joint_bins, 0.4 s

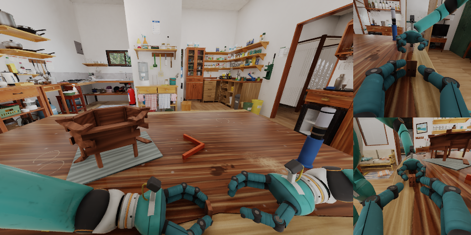R joints 28 56 -51 77 -22 65 150, 376 -173 50, 1 99 -12, 100 -1 0, 34, tips 0 -26 145, 12 25 147, -12 25 147. L joints 65 32 -105 77 -143 -40 -69, 375 -85 27, -2 -99 -13, -100 2 0, 24, tips 0 20 144, 12 -20 146, -12 -21 146. Torso joints 484. Base. Head -5 20. Camera 201 -9 321, 93 -9 -34, -9 -100 0

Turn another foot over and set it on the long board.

128 128 128 128 128 128 128 69 128 128 128 128 128 128 128 128 128 128 126 128 127 128 129 128 53 128 124 128 128 132 128 128 132 128 128 128 128 128 128 128
